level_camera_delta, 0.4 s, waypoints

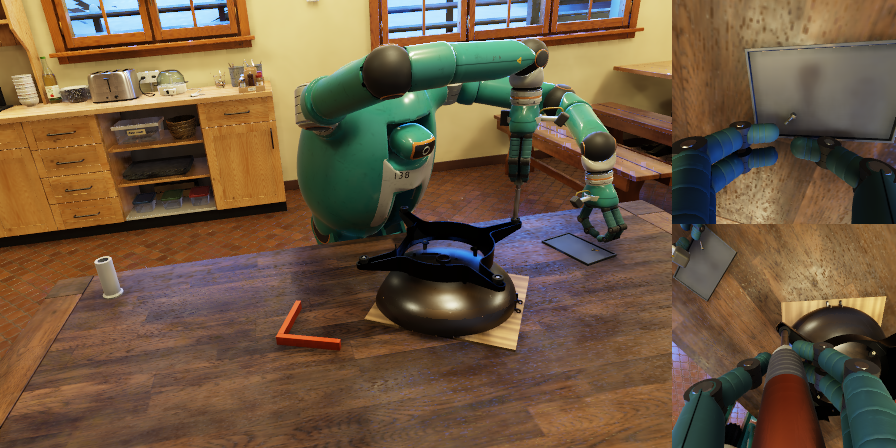R 369 354 989, 1 100 -1, -42 0 -91, 18, tips 0 -19 146, 12 16 146, -12 18 146. L 616 578 1082, 11 99 -12, -30 14 94, 10, tips 0 14 129, 12 -12 131, -12 -12 131. Base. Camera 614, -3 41 91, 100 8 0

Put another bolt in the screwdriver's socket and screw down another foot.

R500497500500500500485t500519492i500488495m500483493 L500500500500500500501t500500500i500499500m500499500 B500500500
